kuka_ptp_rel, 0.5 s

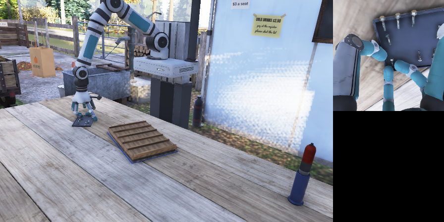R joints 14 50 108 0 22 2, 529 -121 767, 0 0 -100, 96 -29 0, 20, tips 0 -18 133, 113 -36 129, 11 15 132, -11 15 133, -113 -37 129. Torso joints 716. Base. Camera 1206 1059 1293, -72 -60 -34, -65 75 5

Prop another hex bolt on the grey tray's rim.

GRIP(6.6)
SET_thumb({thumb_x 0.0, thumb_y 8.2, thumb_z 0.0})
SET_middle({middle_x -3.6, middle_y -5.1, middle_z 0.2})
SET_ring({ring_x 5.0, ring_y -6.6, ring_z 0.3})
